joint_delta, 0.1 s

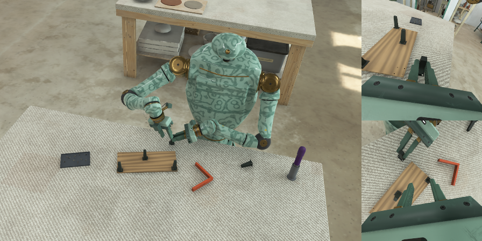R joints 55 49 -31 118 142 -137 124, 425 -219 176, -11 35 -93, 29 91 31, 42. L joints 40 10 -83 112 15 -47 -139, 316 -202 65, 29 -88 -38, -95 -31 0, 15. Torso joints 255. Base. Camera 1770 53 1441, -75 -12 -65, -21 98 7

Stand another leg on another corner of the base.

L511505501493506513498485
